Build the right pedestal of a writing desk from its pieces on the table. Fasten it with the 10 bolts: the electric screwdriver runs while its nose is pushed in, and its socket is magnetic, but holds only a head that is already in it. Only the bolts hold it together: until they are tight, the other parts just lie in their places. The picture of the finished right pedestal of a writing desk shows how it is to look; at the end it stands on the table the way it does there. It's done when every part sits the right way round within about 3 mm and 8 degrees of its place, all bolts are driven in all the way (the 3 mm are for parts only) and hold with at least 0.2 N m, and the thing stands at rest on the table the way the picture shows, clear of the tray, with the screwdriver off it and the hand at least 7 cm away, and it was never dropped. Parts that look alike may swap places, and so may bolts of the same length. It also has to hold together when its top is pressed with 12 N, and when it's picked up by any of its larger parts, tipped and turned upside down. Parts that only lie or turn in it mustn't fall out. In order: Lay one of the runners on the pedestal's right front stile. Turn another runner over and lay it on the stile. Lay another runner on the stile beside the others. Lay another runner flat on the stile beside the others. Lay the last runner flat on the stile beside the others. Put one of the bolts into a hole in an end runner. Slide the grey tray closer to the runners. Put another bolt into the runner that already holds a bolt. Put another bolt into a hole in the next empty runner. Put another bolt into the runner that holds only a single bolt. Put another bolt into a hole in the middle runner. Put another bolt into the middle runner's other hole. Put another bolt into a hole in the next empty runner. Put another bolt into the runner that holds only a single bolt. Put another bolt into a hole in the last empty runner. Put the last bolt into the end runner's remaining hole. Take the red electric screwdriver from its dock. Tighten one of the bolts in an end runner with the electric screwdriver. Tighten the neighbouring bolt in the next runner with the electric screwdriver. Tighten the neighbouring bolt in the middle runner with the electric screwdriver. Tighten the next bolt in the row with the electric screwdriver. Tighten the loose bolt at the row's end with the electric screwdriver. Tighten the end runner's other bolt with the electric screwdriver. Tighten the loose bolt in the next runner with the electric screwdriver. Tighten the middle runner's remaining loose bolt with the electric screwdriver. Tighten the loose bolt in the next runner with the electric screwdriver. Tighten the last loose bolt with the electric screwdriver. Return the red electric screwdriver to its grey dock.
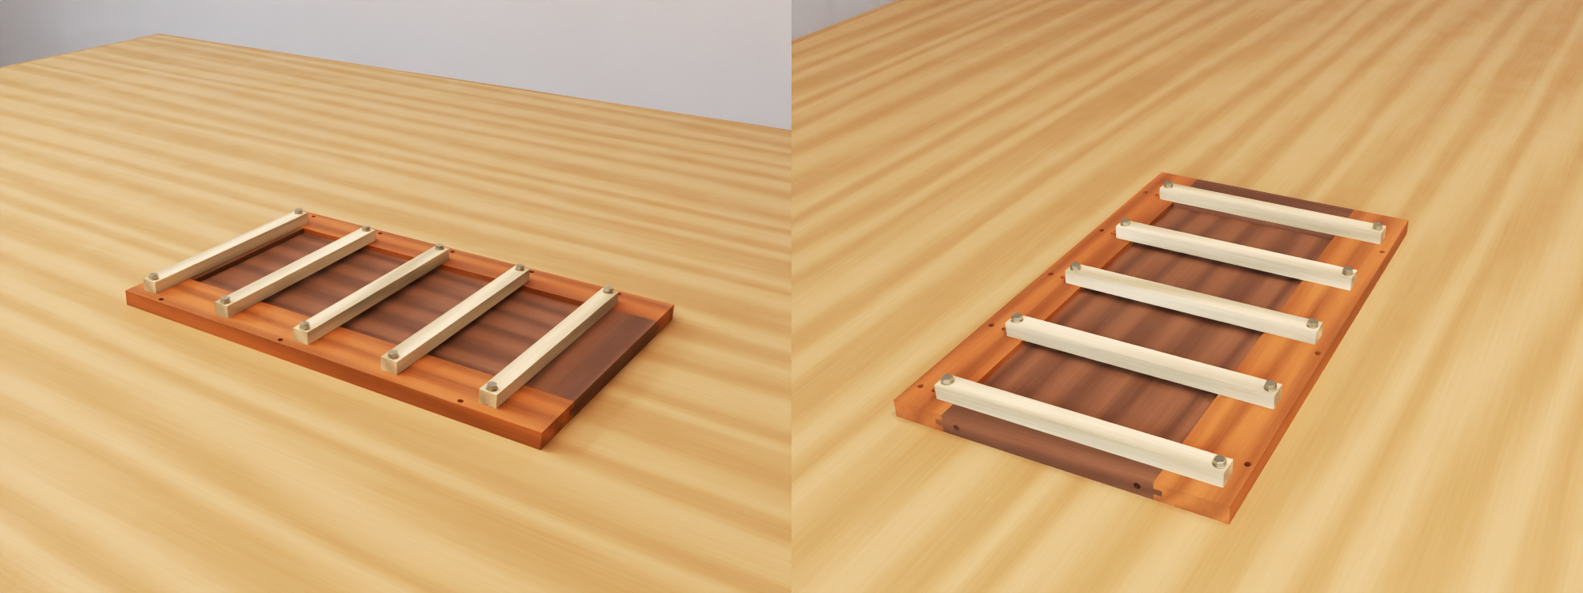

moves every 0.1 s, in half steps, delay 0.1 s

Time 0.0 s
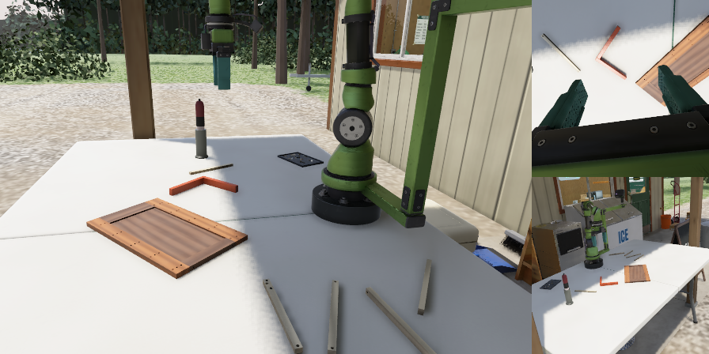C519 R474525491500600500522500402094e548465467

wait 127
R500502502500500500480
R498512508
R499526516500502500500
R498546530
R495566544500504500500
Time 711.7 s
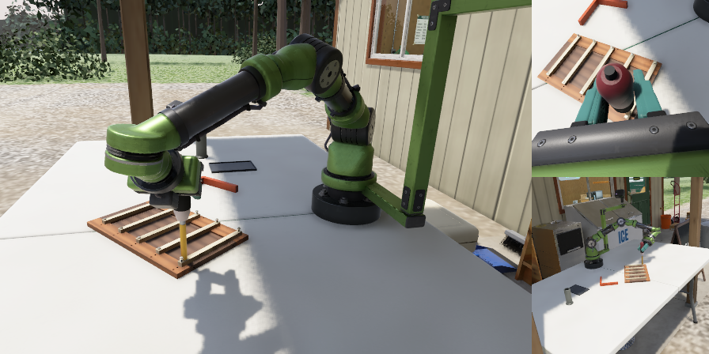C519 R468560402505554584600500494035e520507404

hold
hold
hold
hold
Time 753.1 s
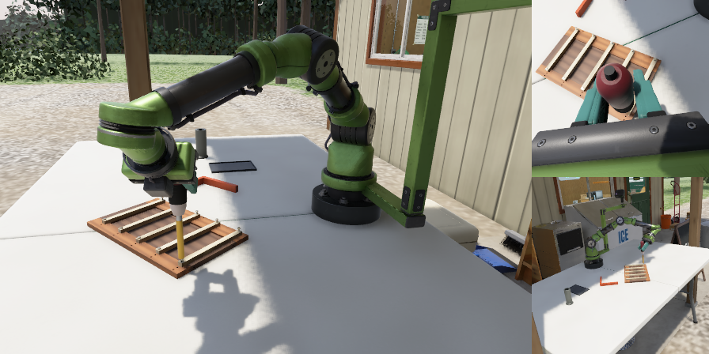C519 R466558402507561579600497494035e518503407

hold
hold
hold
hold
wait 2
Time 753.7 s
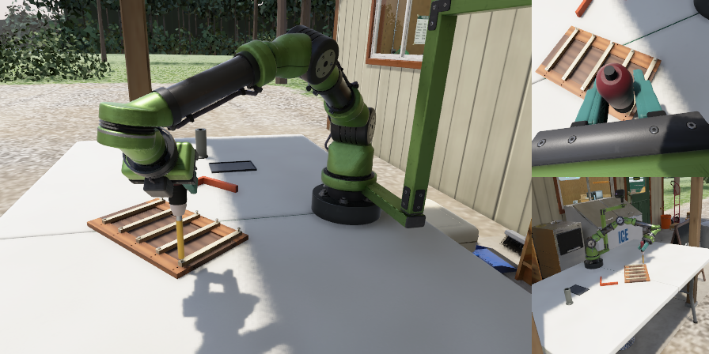C519 R466558402507561579600497494035e518503407

hold
hold
hold
hold
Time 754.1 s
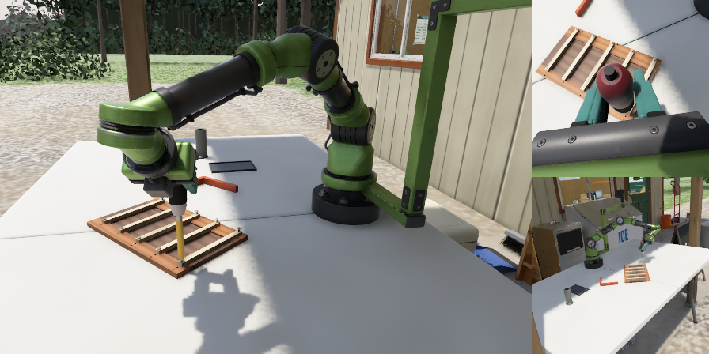C519 R466558402507561579600497494035e518503407

hold
hold
hold
hold
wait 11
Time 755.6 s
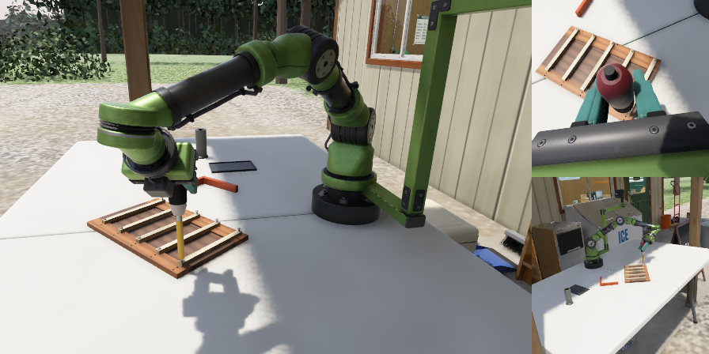C519 R466558402507561579600497494035e518503407

hold
hold
hold
hold
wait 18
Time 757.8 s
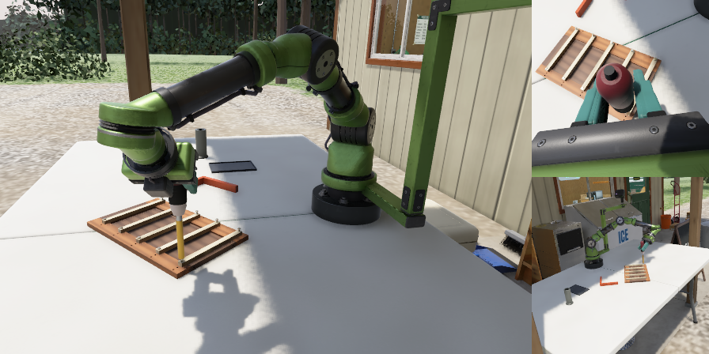C519 R466558402507561579600497494035e518503407

hold
hold
hold
hold
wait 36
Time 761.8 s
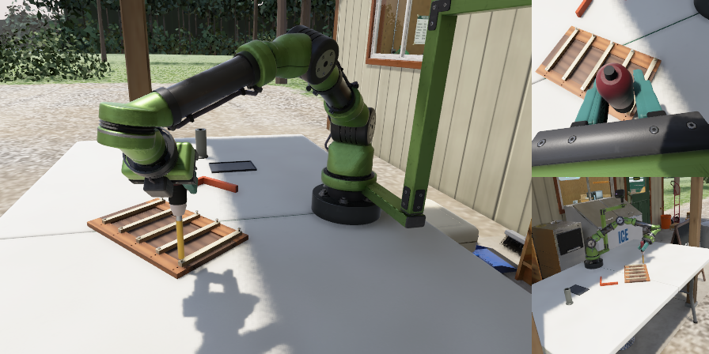C519 R466558402507561579600497494035e518503407

hold
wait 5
R498502502
R497498504
R497498505
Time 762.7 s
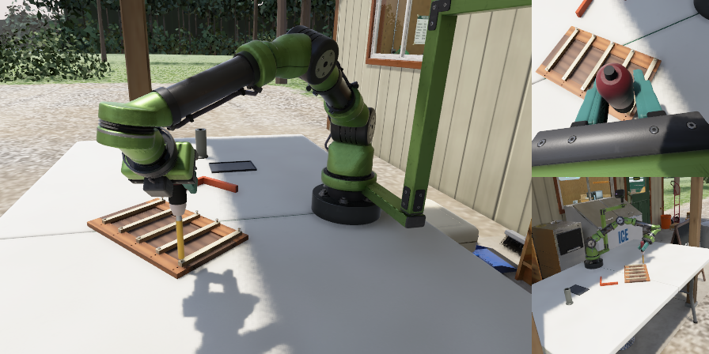C519 R466558402507561579600496494035e518504407

R497498504
hold
hold
hold
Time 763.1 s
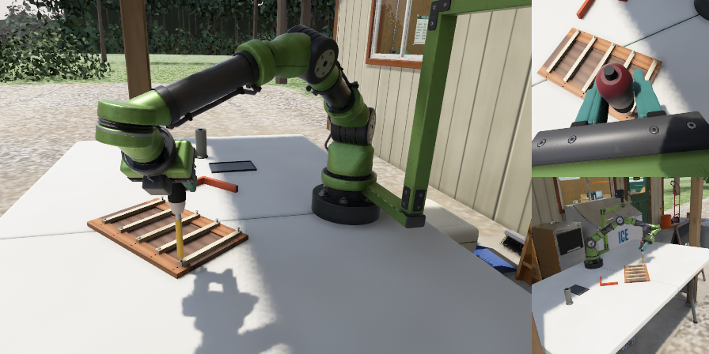C519 R466557402507561579600497494035e518503407

hold
hold
hold
hold
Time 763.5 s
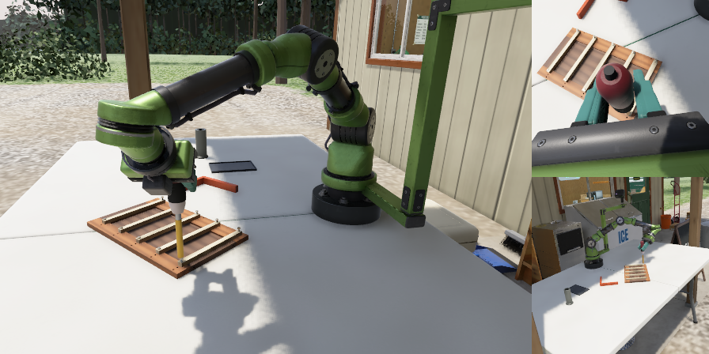C519 R466557402507561579600497494035e518503407

hold
hold
hold
hold
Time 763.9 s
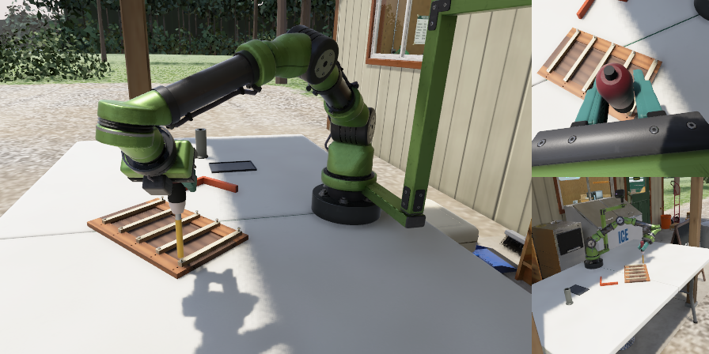C519 R466557402507561579600497494035e518503407

hold
hold
hold
hold
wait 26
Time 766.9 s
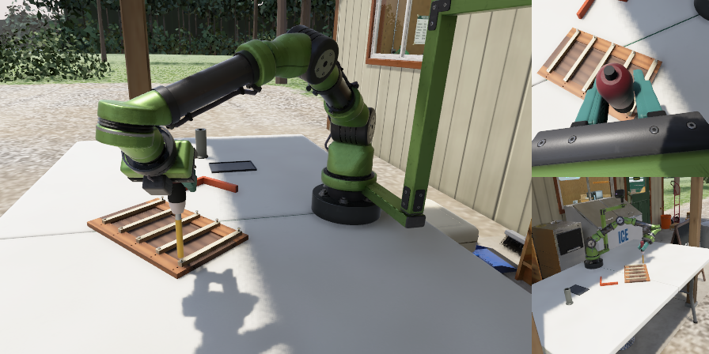C519 R466557402507561579600497494035e518503407

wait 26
R502500500
hold
hold
R500502500
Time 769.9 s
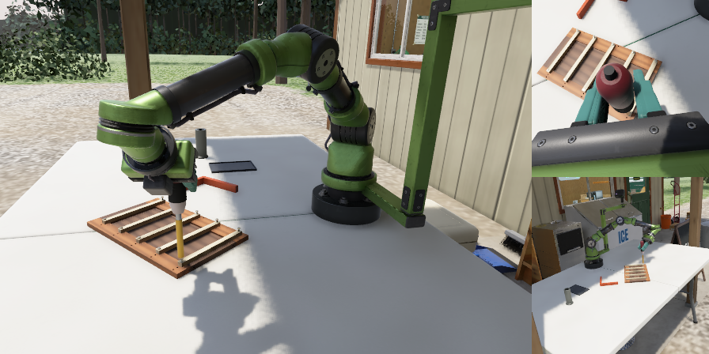C519 R466557402506561579600497494035e518503407

R500504500
R500506500
hold
hold
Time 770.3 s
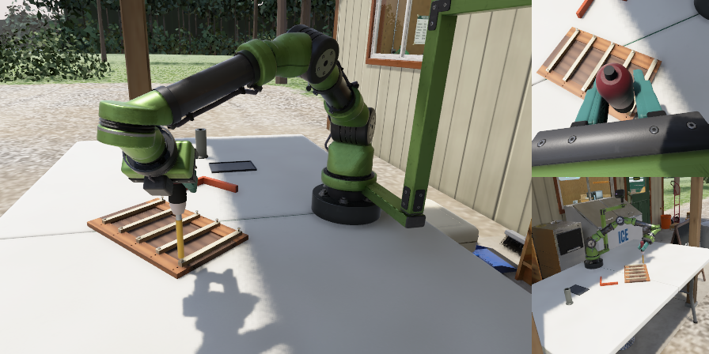C519 R466557402507561579600497494035e518503407

R500506502
hold
R500506502
hold
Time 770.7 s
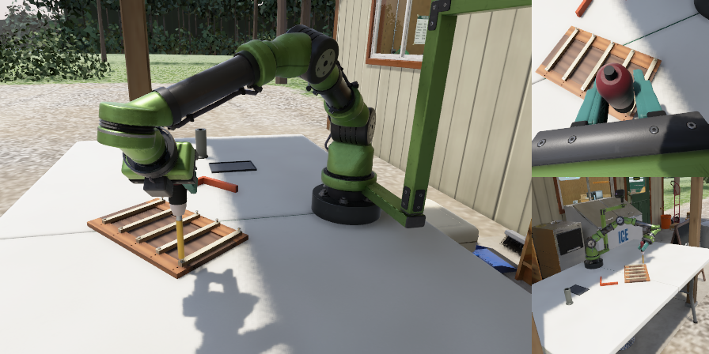C519 R466558402507561579600497494035e518503407

hold
hold
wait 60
R498504502
R497502504
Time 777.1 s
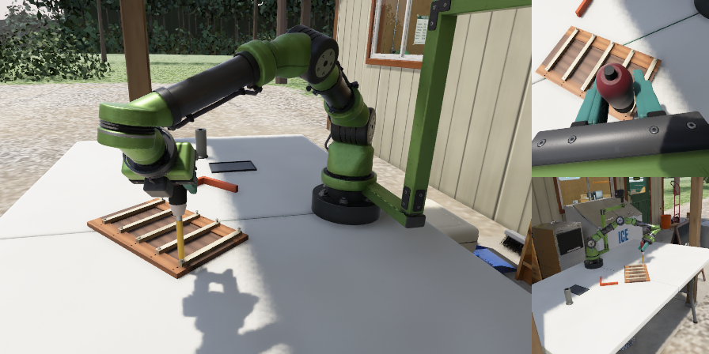C519 R466558402507561579600497494035e518503407

R497498504
R497496504
hold
hold
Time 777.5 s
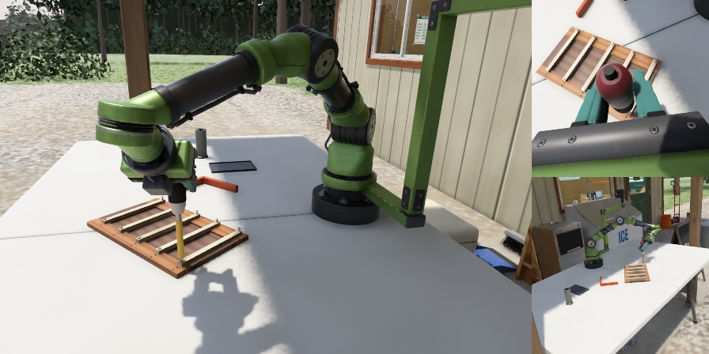C519 R466557402507561579600497494035e518503408

hold
hold
hold
hold
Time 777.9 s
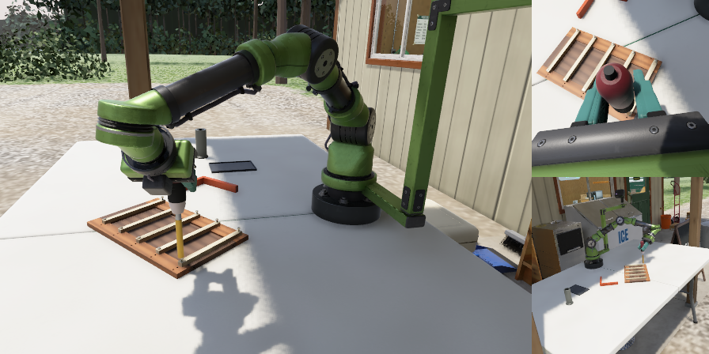C519 R466557402507561579600497494035e518503408

hold
hold
hold
hold
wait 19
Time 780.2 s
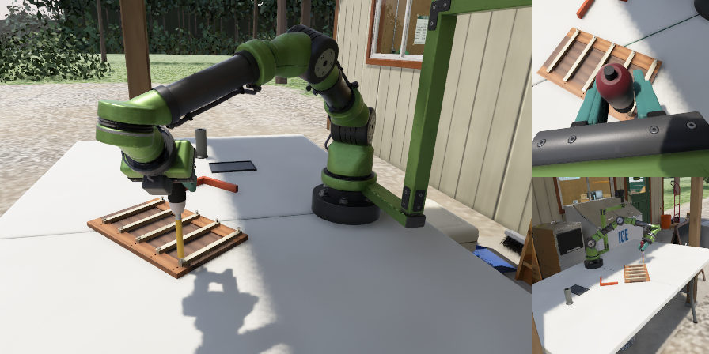C519 R466557402507561579600497494035e518503408

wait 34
R500504500
R500506500
R500506500
R500506502
R500508502
hold
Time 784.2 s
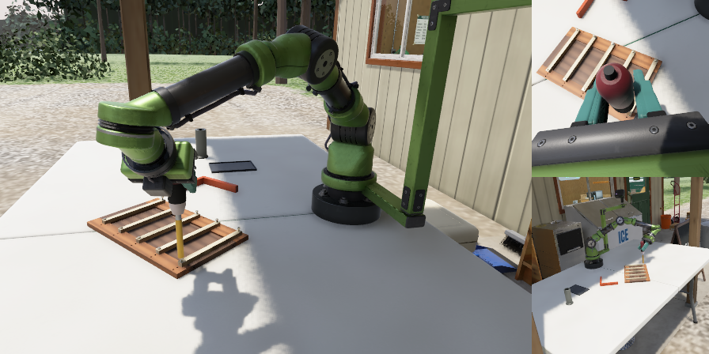C519 R466558402507561579600497494035e518503407

R500506500
R500506502
hold
hold
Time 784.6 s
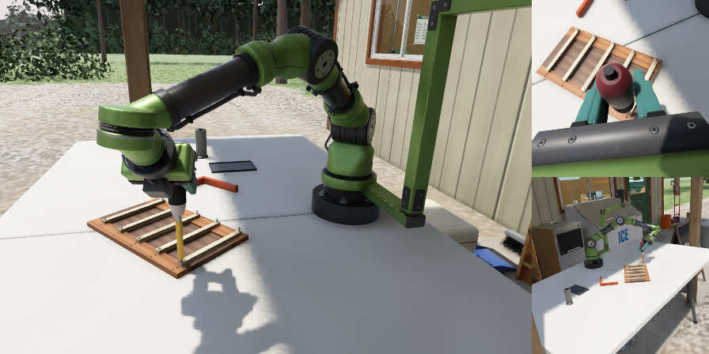C519 R466558402507561579600497494035e518504407

R500506500
hold
hold
hold
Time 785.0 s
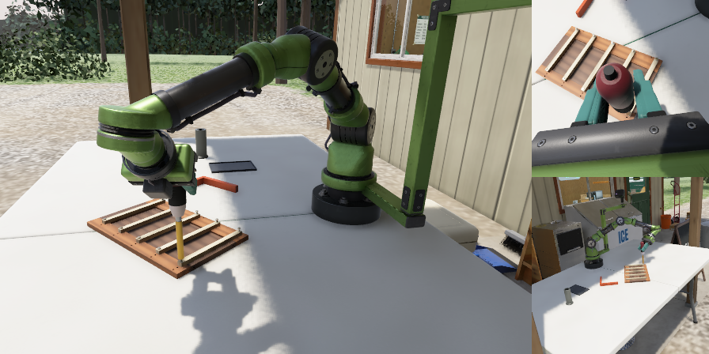C519 R466559402507561579600497494035e518504407

hold
hold
hold
R500506500
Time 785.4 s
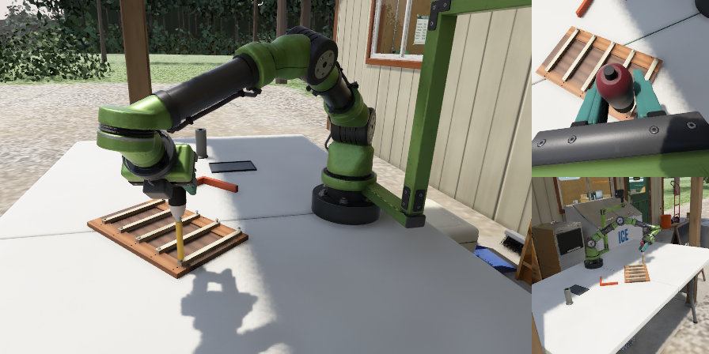C519 R466559402507561579600497494035e518504407

hold
hold
hold
hold
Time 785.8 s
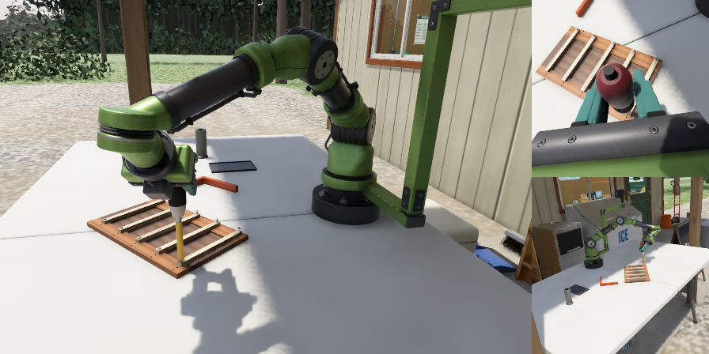C519 R466559402507561579600497494035e518504407

hold
hold
hold
hold
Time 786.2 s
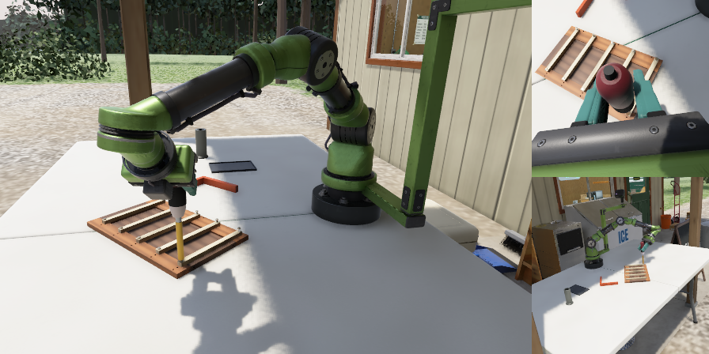C519 R466559402507561579600497494035e518504407

hold
hold
hold
hold
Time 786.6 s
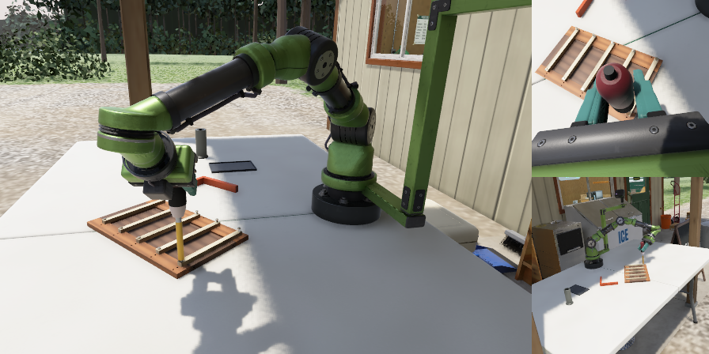C519 R466559402507561579600497494035e518504407

hold
hold
hold
hold
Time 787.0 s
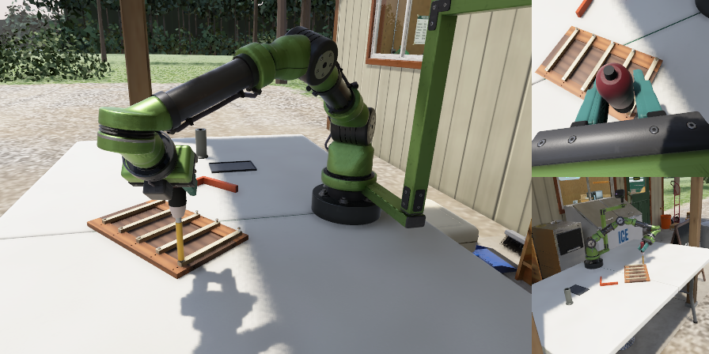C519 R466559402507561579600497494035e518504407

hold
hold
hold
hold
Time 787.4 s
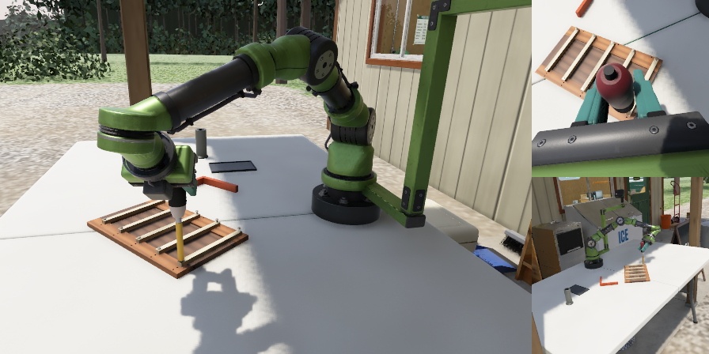C519 R466559402507561579600497494035e518504407

hold
hold
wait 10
R500504502
R500506502
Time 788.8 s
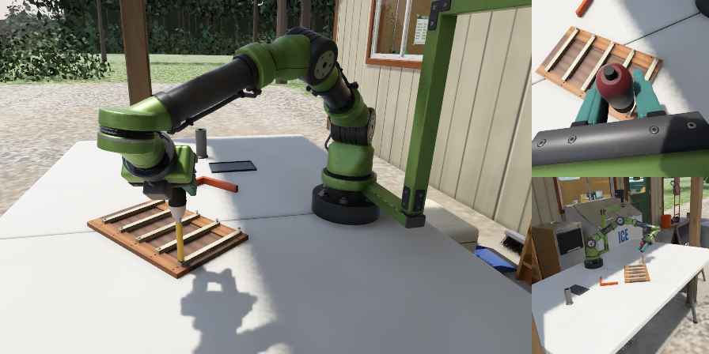C519 R466559402507561579600497494035e518504407

hold
R500506500
hold
hold
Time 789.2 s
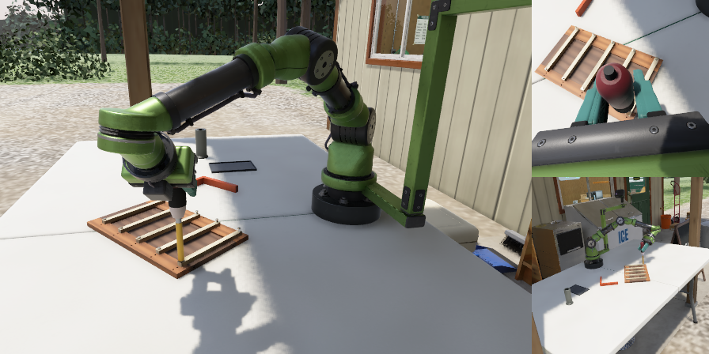C519 R466559402507561579600497494035e518504407

hold
R500506500
hold
hold
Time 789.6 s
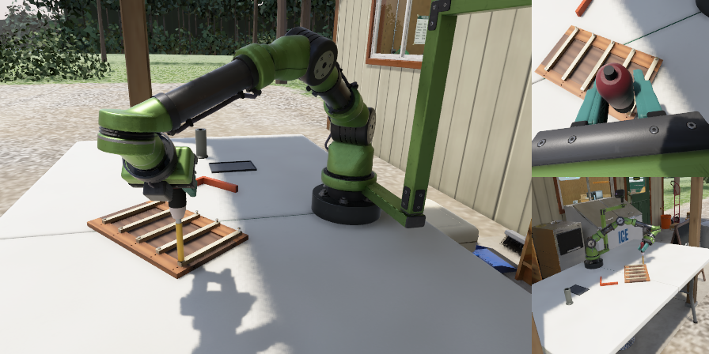C519 R466559402507561579600497494035e518504407

hold
hold
hold
R500506500
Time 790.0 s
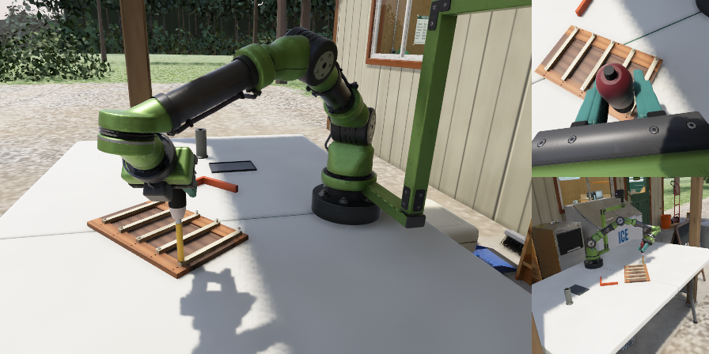C519 R466560402507561579600497494035e518504407

hold
hold
hold
R500506502
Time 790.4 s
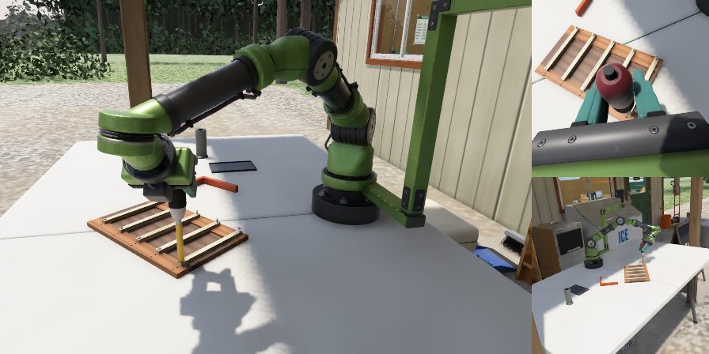C519 R466560402507561579600497494035e518504407

hold
hold
hold
R500506500
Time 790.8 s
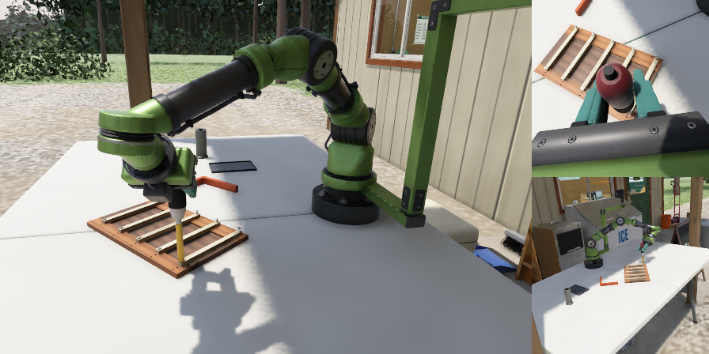C519 R466560402507561579600497494035e518504407

hold
hold
hold
hold
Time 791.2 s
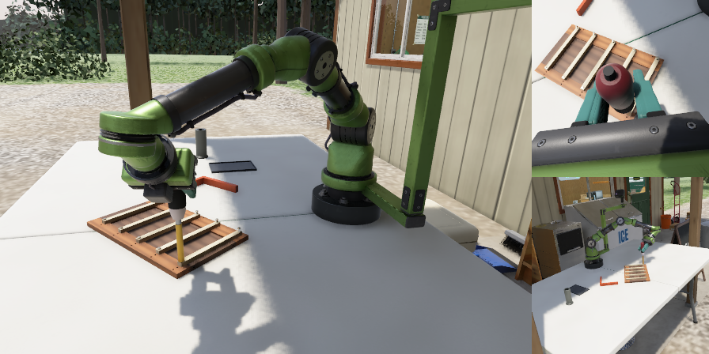C519 R465560402506561579600497495035e518504407

hold
R500506500
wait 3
R500506500
hold
hold
R500508500
hold
hold
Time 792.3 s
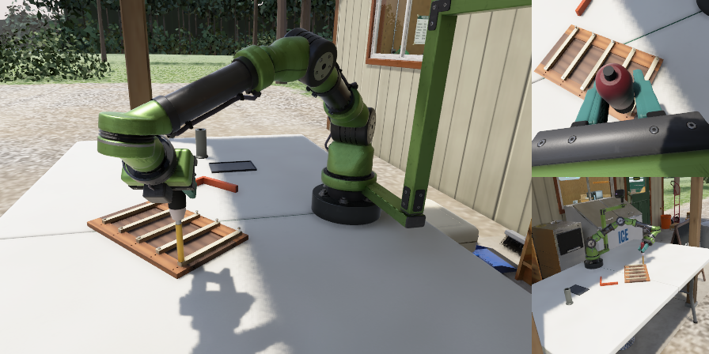C519 R465560402506561579600497494035e518505407

hold
hold
hold
hold
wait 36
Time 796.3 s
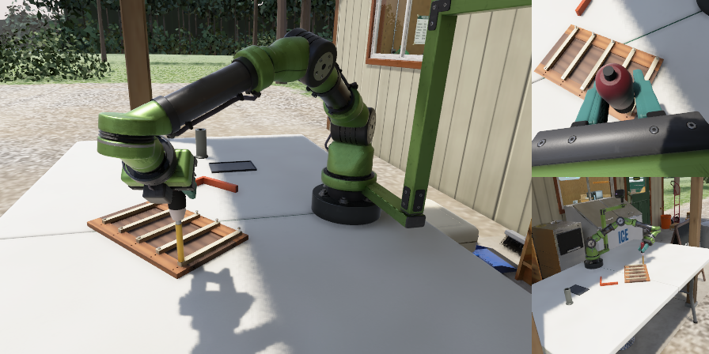C519 R465560402506561579600497494035e518505407

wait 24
R502504500
R502500500
hold
R500504500
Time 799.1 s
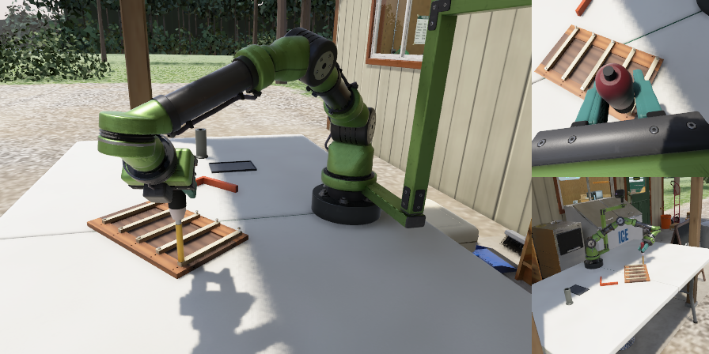C519 R465560402506561579600497494035e518504407

R500510500
R500514500
hold
hold
